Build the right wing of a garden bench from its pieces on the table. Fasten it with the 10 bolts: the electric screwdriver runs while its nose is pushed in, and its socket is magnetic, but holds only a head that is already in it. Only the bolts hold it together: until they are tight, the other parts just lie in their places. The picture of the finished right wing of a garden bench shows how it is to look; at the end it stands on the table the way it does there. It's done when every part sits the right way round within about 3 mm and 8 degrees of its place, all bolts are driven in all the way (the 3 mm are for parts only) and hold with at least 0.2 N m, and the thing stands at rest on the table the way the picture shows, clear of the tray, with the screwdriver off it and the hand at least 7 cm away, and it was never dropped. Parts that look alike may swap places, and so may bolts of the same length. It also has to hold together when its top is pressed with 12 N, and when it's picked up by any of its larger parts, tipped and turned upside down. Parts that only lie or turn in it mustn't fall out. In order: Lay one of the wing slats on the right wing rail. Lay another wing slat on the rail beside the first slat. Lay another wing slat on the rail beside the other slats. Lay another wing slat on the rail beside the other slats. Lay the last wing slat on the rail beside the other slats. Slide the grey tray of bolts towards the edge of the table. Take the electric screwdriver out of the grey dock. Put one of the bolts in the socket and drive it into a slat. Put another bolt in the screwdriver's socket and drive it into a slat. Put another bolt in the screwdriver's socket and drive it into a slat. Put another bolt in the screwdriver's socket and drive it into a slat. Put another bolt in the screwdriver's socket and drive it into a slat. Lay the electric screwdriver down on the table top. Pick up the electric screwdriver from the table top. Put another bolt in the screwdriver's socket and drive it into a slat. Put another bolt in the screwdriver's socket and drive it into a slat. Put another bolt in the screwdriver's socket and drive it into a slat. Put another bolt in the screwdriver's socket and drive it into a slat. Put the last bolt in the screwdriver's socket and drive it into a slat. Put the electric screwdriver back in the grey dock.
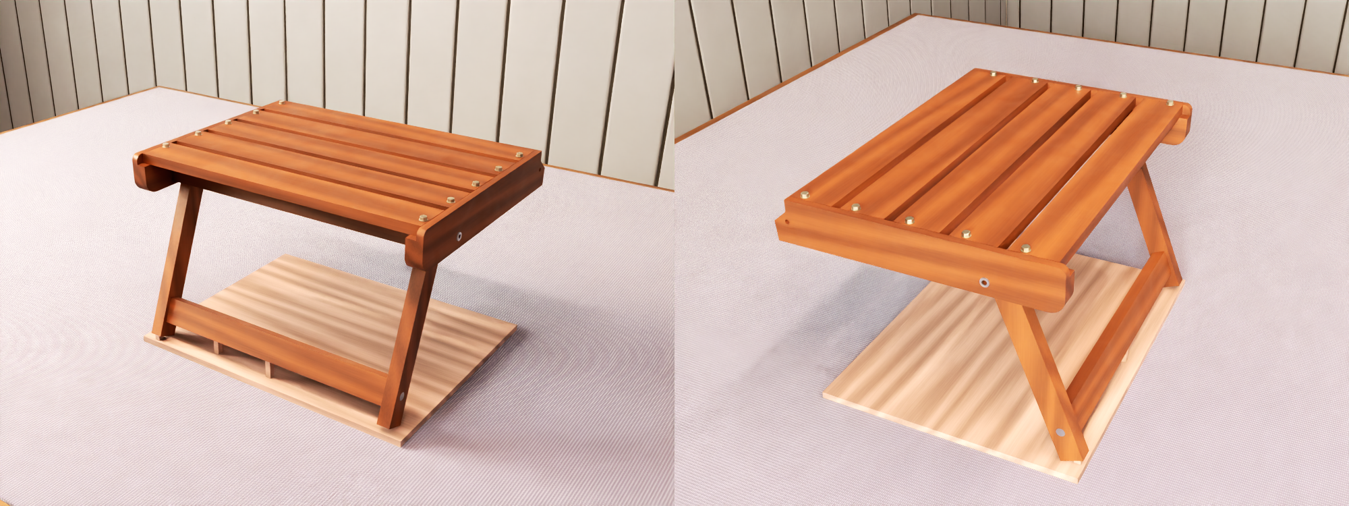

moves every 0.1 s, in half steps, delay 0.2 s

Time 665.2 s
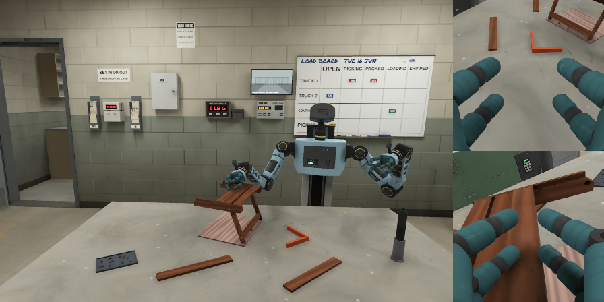C510 R505601572463519409412526541015t519484631i519515631m481517631r481484631e562630677 L688581578416534457454500589046t519531631i519469631m481469631r481531631e749626641

hold
hold
hold
hold
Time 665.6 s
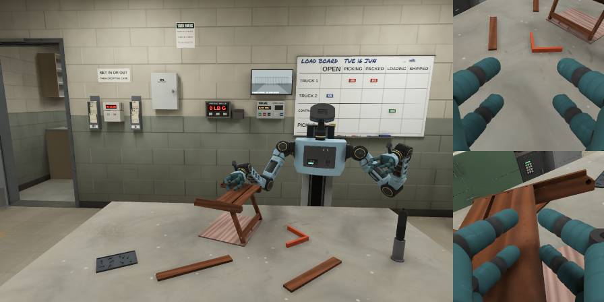C510 R505602572464517408412526540015t519484631i519515631m481517631r481484631e562631678 L688581578416534457454500589046t519531631i519469631m481469631r481531631e749626641

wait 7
Rt500493500i500507500m500506500r500493500
Rt500482500i500519500m500517500r500482500
hold
Ri500513500
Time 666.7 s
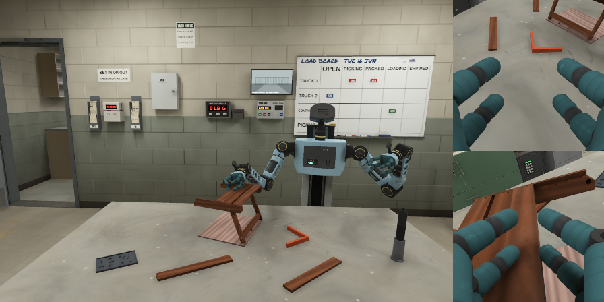C510 R505602572464517408412526539021t519481631i519518631m481519631r481481631e562631678 L688581578416534457454500589046t519531631i519469631m481469631r481531631e749626641

R502498504
hold
hold
hold
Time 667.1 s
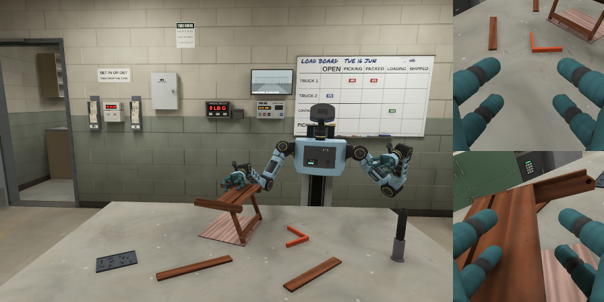C510 R505602572464517408412526539050t519467631i519533631m481533631r481467631e562631678 L688581578416534457454500589046t519531631i519469631m481469631r481531631e749626641

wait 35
R501496502
R501492502r500501500
R501482502
R499470503t500502500i500498500m500498500r500502500
R499458503t500504499i500494499m500494499r500505499
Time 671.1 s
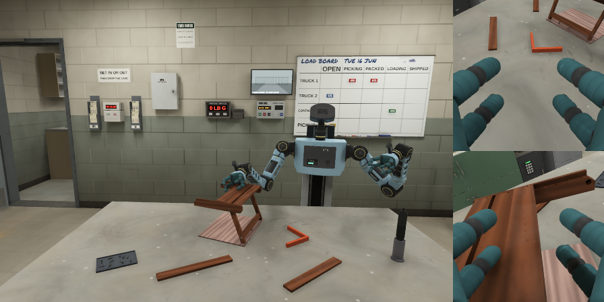C510 R505602572464517408412526539051t519466631i519534631m481534631r481466631e562630677 L687581578416534457454500589046t519531631i519469631m481469631r481531631e749626641

R499450503t500508499i500488498m500488498r500511498
R501454502t500511498i500483497m500483497r500516497
R501464502t500499500i500502500m500502500r500499500
R501476502i500507501r500494501
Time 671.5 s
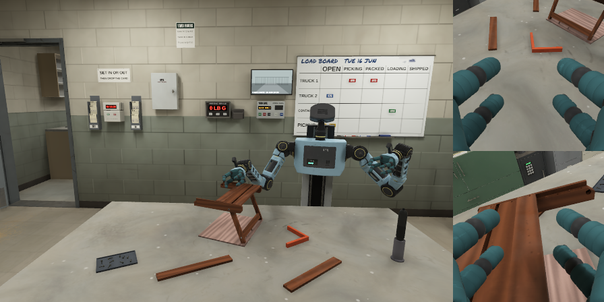C510 R505595572464517408412526539039t519472630i519527630m481527630r481472630e560628675 L687581578416534457454500589046t519531631i519469631m481469631r481531631e749626641

Rr500491502
Rt500497501
hold
hold
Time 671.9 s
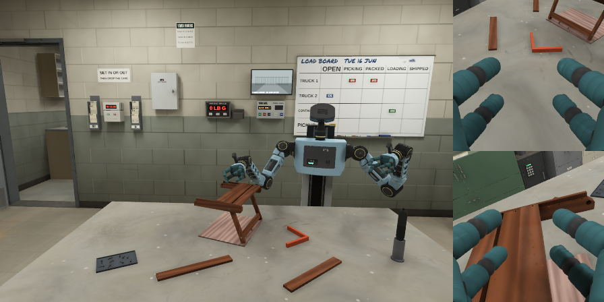C510 R505591572464517408412526540044t519470631i519530631m481530631r481470631e560627674 L688581578416534457454500589046t519531631i519469631m481469631r481531631e749626641

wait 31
R502498499504500498500
R505498496509498496500t500502500i500498500m500498500r500502500
R509498490517496493500t500501500i500499500m500499500r500501500
R513498484524492490500t500501500r500502500
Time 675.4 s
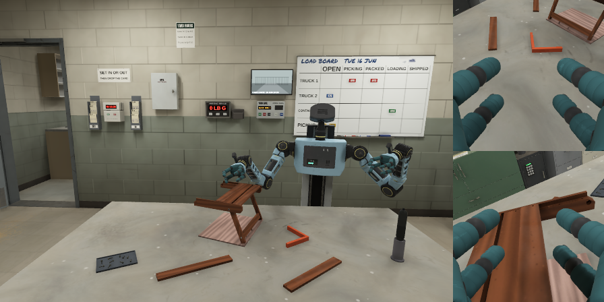C510 R505591572464519409412526540045t519469631i519531631m481531631r481469631e559626673 L687581578416534457454500589046t519531631i519469631m481469631r481531631e749626641

R517498478531490487500t500505499i500493499m500493499r500507499
R518498475537488485500t500508498i500489498m500489498r500512498
R521498472541488483500t500510498i500485497m500485497r500515497
R521496472541488483500t500498501i500503501m500503501r500497501
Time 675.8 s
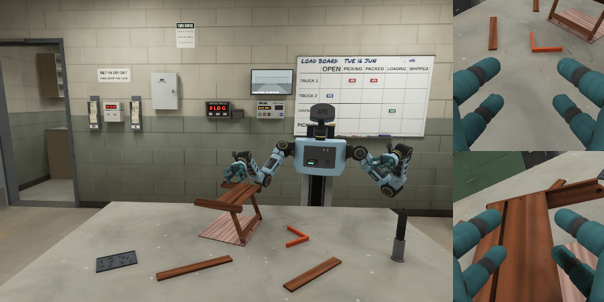C510 R507592568470534411412525539039t519472631i519528631m481528631r481473631e557621669 L687581578416534457454500589046t519531631i519469631m481469631r481531631e749626641

R521496472541488483500
R519498473540488481500t500494501i500509502m500509502r500490502
R520500474538488482500
R517504478535490485500
